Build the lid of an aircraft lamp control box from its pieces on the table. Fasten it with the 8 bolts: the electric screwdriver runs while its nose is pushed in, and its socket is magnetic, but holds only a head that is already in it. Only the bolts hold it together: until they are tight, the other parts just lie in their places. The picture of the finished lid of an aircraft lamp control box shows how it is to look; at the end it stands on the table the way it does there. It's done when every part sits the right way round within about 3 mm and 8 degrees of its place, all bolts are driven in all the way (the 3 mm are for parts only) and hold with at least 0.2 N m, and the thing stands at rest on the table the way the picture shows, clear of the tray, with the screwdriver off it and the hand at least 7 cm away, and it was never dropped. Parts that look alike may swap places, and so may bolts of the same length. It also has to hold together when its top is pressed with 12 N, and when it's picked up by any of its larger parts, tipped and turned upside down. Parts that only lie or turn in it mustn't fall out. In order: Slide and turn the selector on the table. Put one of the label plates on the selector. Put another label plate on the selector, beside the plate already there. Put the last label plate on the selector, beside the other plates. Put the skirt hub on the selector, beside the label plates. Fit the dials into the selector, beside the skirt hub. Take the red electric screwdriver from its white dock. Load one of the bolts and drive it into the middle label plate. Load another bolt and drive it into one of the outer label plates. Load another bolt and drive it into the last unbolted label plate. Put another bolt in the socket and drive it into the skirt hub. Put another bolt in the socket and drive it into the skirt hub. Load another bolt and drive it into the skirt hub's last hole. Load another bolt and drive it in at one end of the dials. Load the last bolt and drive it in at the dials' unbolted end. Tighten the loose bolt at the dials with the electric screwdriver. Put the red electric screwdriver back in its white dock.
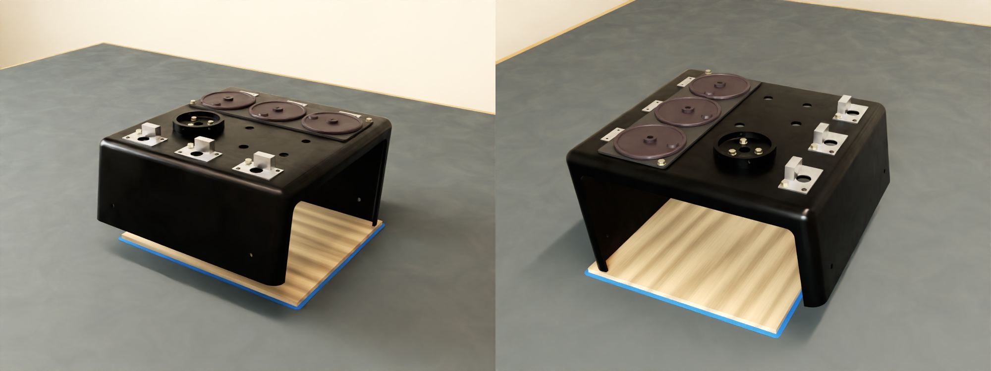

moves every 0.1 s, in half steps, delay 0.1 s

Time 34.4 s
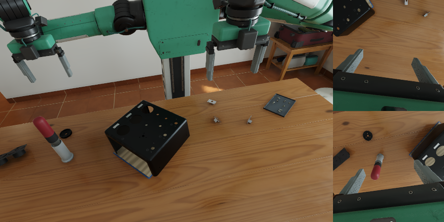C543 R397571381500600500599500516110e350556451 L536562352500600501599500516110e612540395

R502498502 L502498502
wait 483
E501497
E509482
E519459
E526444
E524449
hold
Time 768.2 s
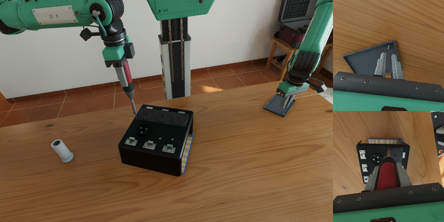C543 R459577377501600500511500599036e371525407 L621642404500600500404500471011e665539471

hold
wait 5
L500500502500500500503
L500504502
L500514502500500500496
L502524502
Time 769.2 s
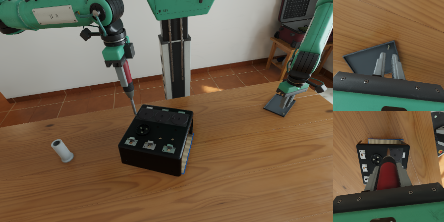C543 R459577377501600500511500599036e371525407 L621642404500600500404500471014e665539471

L502530502
L500528502498500498500
L498524502e494510488
Re500494498 L500518502
L500510500
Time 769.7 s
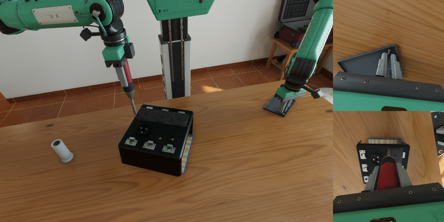C543 R459577377501600500511500599036e371525407 L621649404500600500404500471007e664542469

L498504500
L500502500
hold
hold
R500496502
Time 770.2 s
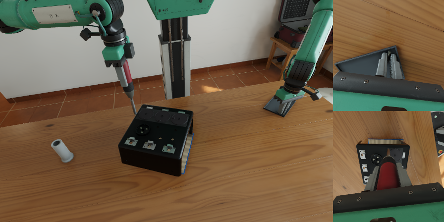C543 R459577377501600500511500599036e371525407 L621651404500600500404500471007e663543468

L500500500500500500493
hold
hold
hold
L500500502
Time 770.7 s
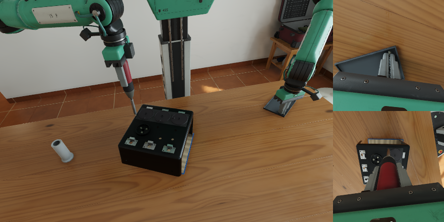C543 R459577377501600500511500599036e371525407 L621651404500600500404500471002e663543468

hold
hold
hold
hold
hold
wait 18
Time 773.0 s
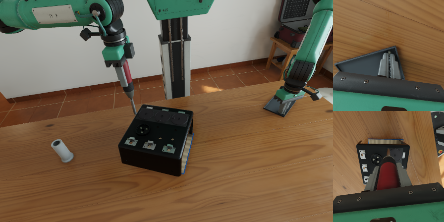C543 R459577377501600500511500599036e371525407 L621651404500600500404500471002e663543468

hold
hold
hold
hold
hold
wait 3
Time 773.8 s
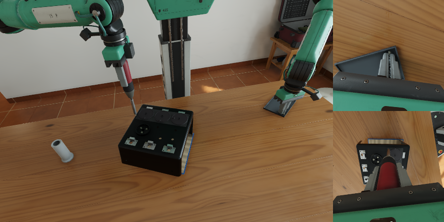C543 R459577377501600500511500599036e371525407 L621651404500600500404500471002e663543468

hold
hold
hold
hold
hold
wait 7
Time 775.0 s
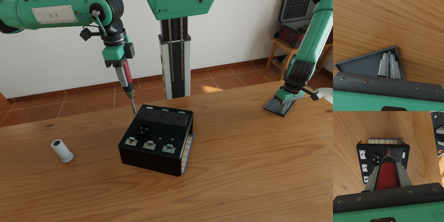C543 R459577377501600500511500599036e371525407 L621651404500600500404500471002e663543468

hold
hold
hold
hold
hold
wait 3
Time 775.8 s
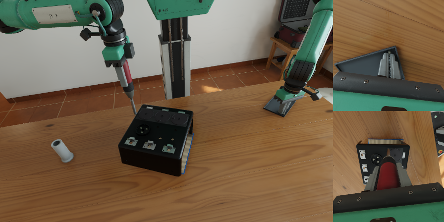C543 R459577377501600500511500599036e371525407 L621651404500600500404500471002e663543468

hold
hold
hold
hold
hold
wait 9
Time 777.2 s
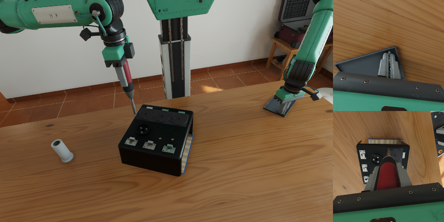C543 R459577377501600500511500599036e371525407 L621651404500600500404500471002e663543468

hold
hold
hold
hold
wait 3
R500498502
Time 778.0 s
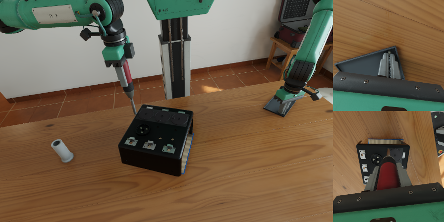C543 R459577377501600500511500599036e371525407 L621651404500600500404500471002e663543468

R500500502
R500504502
R500510502
R500510502
R500508502
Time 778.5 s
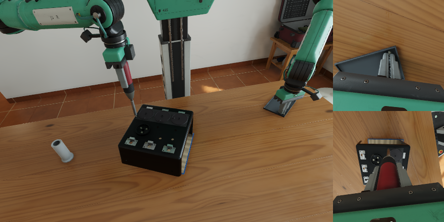C543 R459578376501600500511500599036e371525407 L621651404500600500404500471002e663543468

R500504502
R500502504
R500500504
R502500504
R502502502
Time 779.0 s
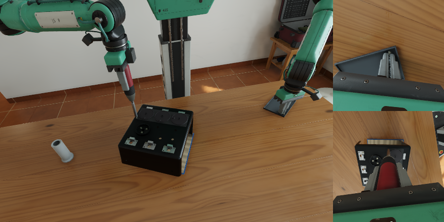C543 R459581377501600500511500599036e371526407 L621651404500600500404500471002e663543468

R502504502
hold
hold
R500502502
hold
hold
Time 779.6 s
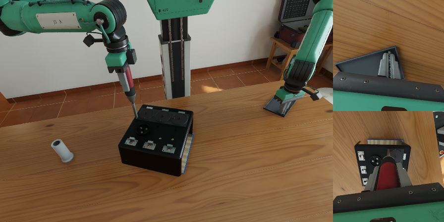C543 R460582377501600500511500599036e371527407 L621651404500600500404500471002e663543468

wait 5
R502500502
hold
R502502500
R502504500
R502506500
R502508502
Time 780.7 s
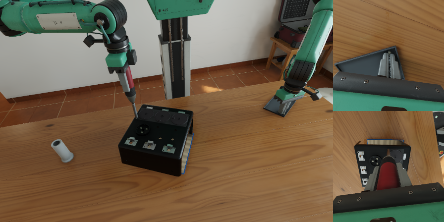C543 R460582376500600500511500599036e372527407 L621651404500600500404500471002e663543468

R500508502
hold
hold
R500506502
hold
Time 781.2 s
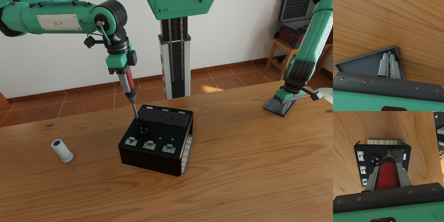C543 R460583376501600500511500599036e372527407 L621651404500600500404500471002e663543468

hold
hold
R500504502
hold
hold
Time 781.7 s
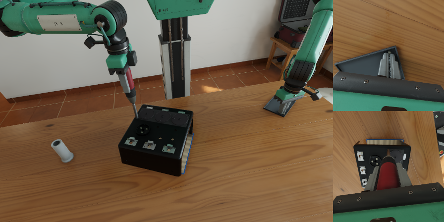C543 R460583377501600500511500599036e372527407 L621651404500600500404500471002e663543468

hold
R500500500
R500496500
R500496502
R500496502
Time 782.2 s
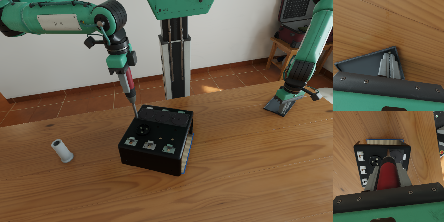C543 R460582376501600500511500599036e372527407 L621651404500600500404500471002e663543468

hold
hold
hold
hold
hold
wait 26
